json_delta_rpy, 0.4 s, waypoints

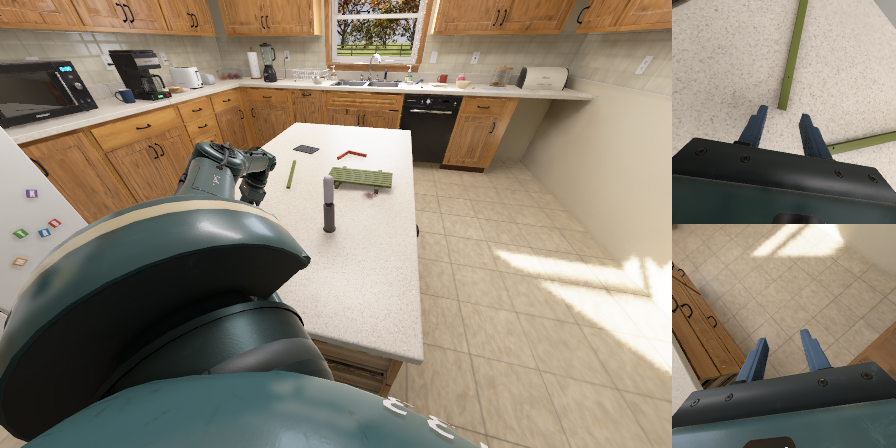R 491 -248 261, 64 11 -76, 18 -98 0, 45. L 178 771 76, -55 7 -83, 13 99 0, 45. Base. Head 54 39. Camera 80 69 541, 46 63 -63, 81 -59 0

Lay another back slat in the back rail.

{"right": {"position": {"x": 0.9, "y": -0.6, "z": 0.8}, "rotation": {"roll": 0.0, "pitch": -0.1, "yaw": 0.0}}, "left": {"rotation": {"roll": 0.1, "pitch": 0.0, "yaw": -0.3}, "grip": 0.38}, "base": {"forward": -0.1, "left": 0.3, "turn_left": 0.0}}
